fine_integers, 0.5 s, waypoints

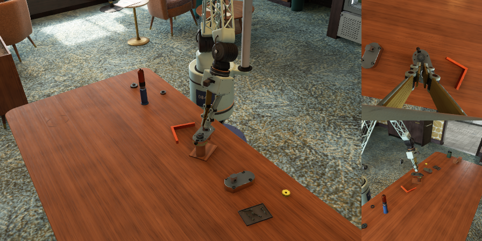R 684 197 169, 28 -17 -94, -54 -84 0, 8. Base. Camera 2016 665 1161, -75 -34 -57, -37 93 -6
68372,19723,16894,28919,-8414,4918,792,0,0,0

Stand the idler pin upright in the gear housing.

68189,19363,16629,28905,-8422,4918,0,14,-14,0
